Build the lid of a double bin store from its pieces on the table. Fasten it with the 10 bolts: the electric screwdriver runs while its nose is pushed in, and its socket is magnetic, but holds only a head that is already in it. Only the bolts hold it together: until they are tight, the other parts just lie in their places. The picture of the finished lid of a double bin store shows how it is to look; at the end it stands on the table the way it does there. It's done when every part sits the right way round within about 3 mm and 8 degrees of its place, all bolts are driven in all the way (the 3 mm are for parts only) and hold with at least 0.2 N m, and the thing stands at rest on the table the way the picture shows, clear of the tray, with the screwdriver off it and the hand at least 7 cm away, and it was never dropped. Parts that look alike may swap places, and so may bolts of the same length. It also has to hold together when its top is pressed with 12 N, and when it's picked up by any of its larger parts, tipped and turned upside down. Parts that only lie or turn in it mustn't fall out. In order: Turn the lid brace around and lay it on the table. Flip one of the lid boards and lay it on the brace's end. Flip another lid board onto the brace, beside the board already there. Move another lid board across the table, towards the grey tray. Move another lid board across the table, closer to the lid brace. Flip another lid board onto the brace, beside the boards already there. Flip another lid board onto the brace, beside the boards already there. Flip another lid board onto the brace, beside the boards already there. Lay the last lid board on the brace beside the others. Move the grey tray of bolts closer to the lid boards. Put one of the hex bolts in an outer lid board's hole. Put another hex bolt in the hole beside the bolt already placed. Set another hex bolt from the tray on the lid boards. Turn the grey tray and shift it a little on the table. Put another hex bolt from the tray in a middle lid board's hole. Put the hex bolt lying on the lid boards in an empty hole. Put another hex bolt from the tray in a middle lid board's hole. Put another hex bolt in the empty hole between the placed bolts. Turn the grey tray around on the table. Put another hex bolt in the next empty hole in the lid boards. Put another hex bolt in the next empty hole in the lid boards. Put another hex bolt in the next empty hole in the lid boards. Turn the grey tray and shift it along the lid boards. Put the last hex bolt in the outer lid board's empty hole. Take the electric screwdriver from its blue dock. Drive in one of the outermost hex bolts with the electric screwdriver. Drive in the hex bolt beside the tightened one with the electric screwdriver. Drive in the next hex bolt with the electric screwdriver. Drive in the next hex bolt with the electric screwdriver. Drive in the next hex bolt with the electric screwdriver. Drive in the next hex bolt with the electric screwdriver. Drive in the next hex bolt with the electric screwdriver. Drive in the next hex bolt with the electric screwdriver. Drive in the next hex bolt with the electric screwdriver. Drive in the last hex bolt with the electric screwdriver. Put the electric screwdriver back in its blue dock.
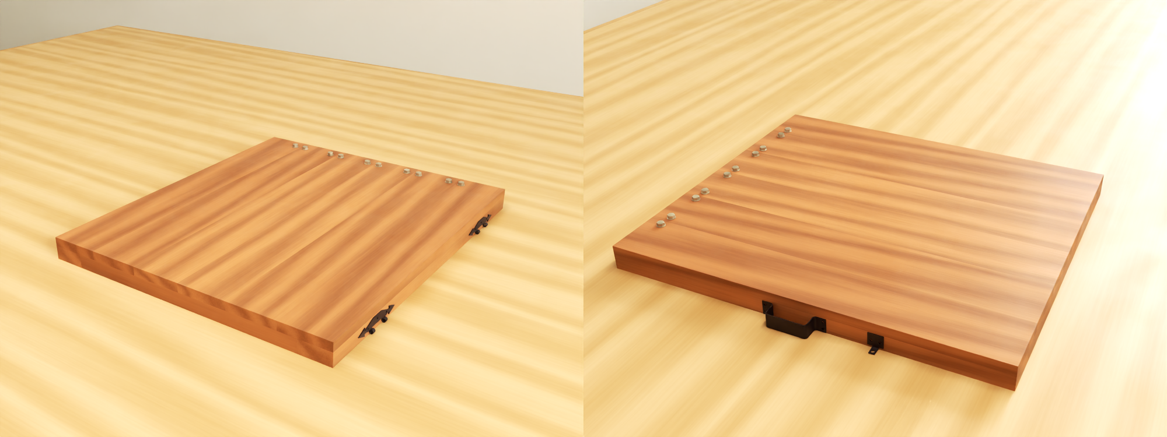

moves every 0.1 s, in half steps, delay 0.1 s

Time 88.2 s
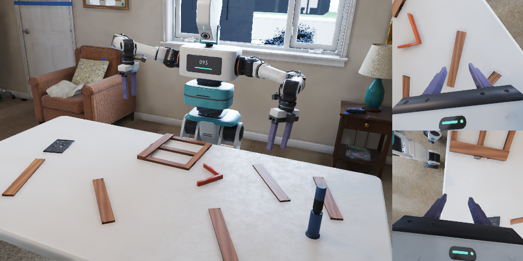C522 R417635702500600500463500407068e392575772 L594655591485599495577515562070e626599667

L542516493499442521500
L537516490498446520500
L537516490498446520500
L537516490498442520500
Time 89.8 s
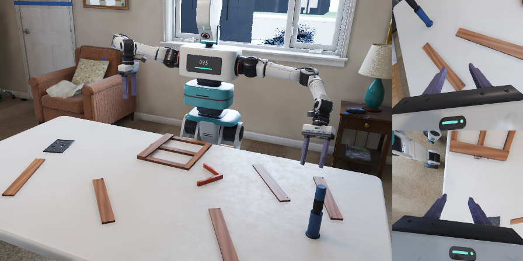C522 R417635702500600500463500407068e392575772 L631670583479582447421517559070e648598692

L546514492499446517500
L544516494499448517500
L536512495499458515500
L524508496499472511500
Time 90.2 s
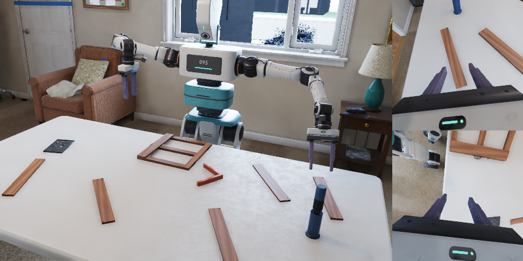C522 R417635702500600500463500407068e392575772 L641673582491579440402505521070e648598694

L512504498499484504500
hold
hold
hold
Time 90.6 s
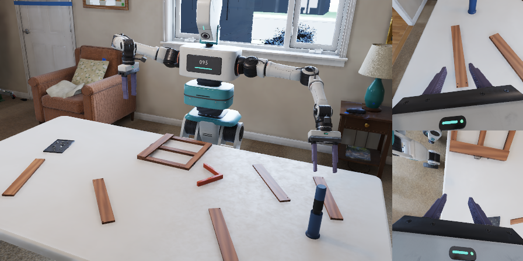C522 R417635702500600500463500407068e392575772 L644675581495579438400500507070e648598694

hold
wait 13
L498508494
L496518487
L491534478500502500500
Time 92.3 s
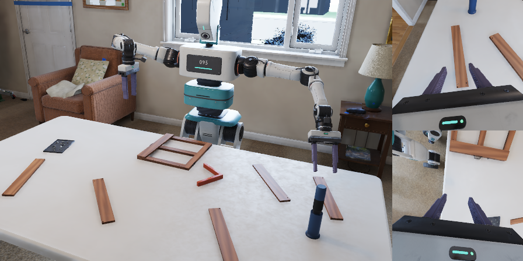C522 R417635702500600500463500407068e392575772 L644676580495579438400500507070e648599692

L488546470e475526462
L489548474502502499500
L494544483
L498532492
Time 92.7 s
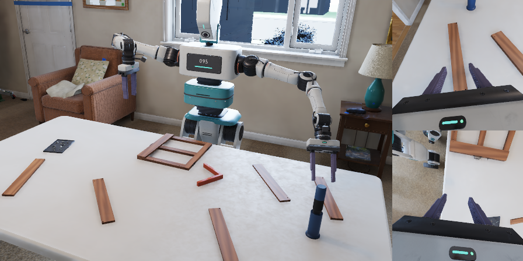C522 R417635701500600500463500407068e392573772 L641684575494579439400500509070e643603686

L501516497
hold
L500502500
L500502500500500500461
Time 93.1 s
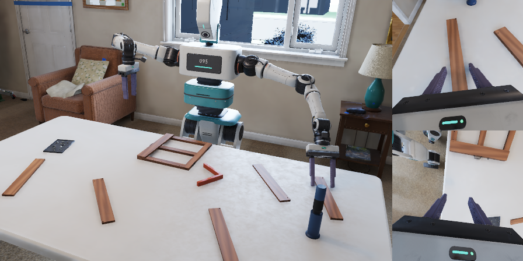C522 R417635702500600500463500407068e392573772 L641688574495579439400500509070e642606685

hold
hold
hold
hold
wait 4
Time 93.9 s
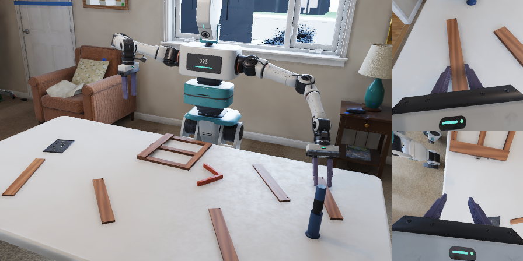C522 R417635702500600500463500407068e392573772 L641688574495579439400500509044e642606685

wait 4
L499498498
L499490498
L501478497
L501468496
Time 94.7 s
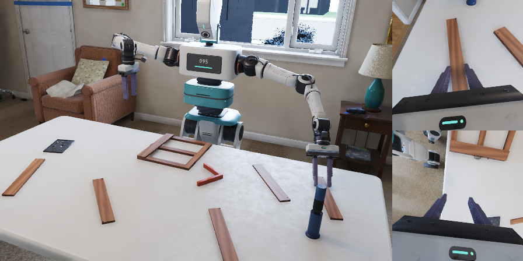C522 R417635702500600500463500407068e392573772 L641688574495579439400500509044e642606685

L499462496
L497460499
L498468501
L498480501
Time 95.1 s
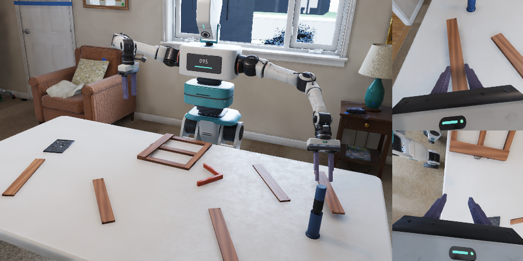C522 R417635702500600500463500407068e392573772 L641680574495579439400500509044e643603686

L502490499
hold
hold
hold
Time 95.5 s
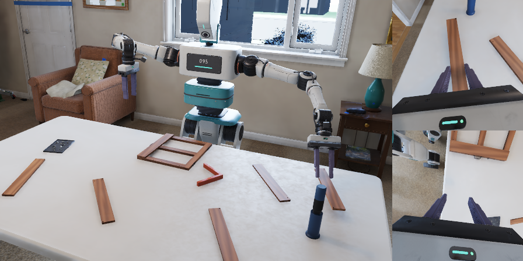C522 R417635702500600500463500407068e392573772 L641677574495579439400500509044e644602687

hold
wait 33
R504502499504504499503 L493496504
R508504493509510495500 L480492511503498503500
R517506486517518488500 L463488521507494508500
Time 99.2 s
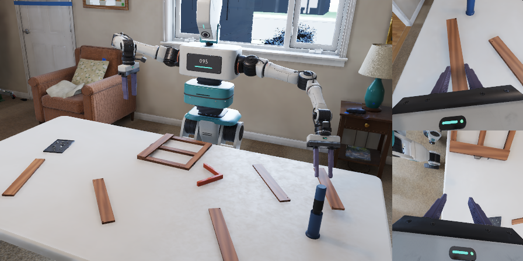C522 R418635701502600503460503409068e392573770 L639677575494580440400499508044e644601687

R527510479527528481500 L439482532511492513500
R535510472534536474495 L425474541513492515500
R538510469536538474500 L420468545514492517500
R542510467534538476500 L418466545516490518500
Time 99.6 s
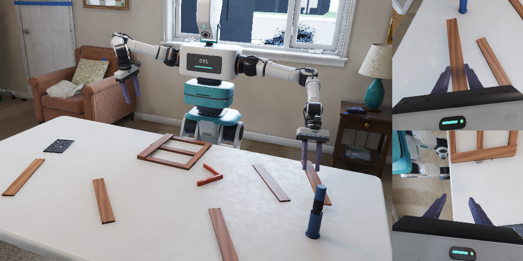C522 R425637695522594524442533426067e396571752 L624671583490584447401488501044e647598691

R544508467536540476500 L419470543517490520500
R545506464538540473500 L417472544517492520500
R546504460537540471500 L412468545517492520500
R545502458538542473500 L408468549516490518500
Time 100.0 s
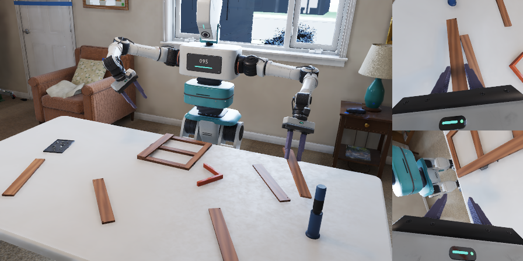C522 R435638687550577539434563460066e401577735 L605664593481588456404475491044e647596691

R543504457538542473500e528540443 L408468547514490518500
R541504457536540474500 L409466544514490518500
R539502458534538474500 L409462544517490520500
R539502458536538474500 L409464544517492520500
